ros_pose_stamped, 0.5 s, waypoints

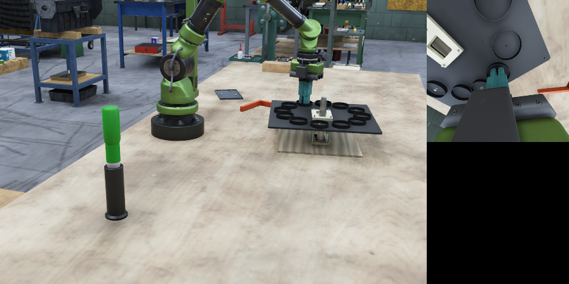R 374 166 102, 0 0 -100, -95 31 0, 5. Camera 563 -1418 504, -28 90 -33, 95 30 1
pose: {position: {x: 0.3743, y: 0.1663, z: 0.1023}, orientation: {x: 0.589, y: -0.808, z: 0.000, w: 0.001}}
gripper: {position: 0.0046}

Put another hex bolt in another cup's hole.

pose: {position: {x: 0.3747, y: 0.1664, z: 0.1071}, orientation: {x: 0.589, y: -0.808, z: 0.000, w: 0.001}}
gripper: {position: 0.0196}
